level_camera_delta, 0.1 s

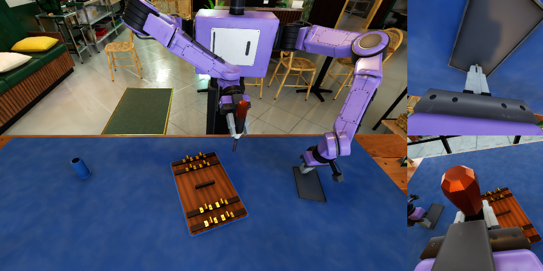R 127 406 466, 15 54 -83, -98 0 -18, 35. L 428 616 478, -2 97 26, -99 0 -10, 2. Base. Camera 634, 1 68 74, 100 -2 0

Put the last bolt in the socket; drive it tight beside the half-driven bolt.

R500499501500500500491 L500492500500500500504 B500500500
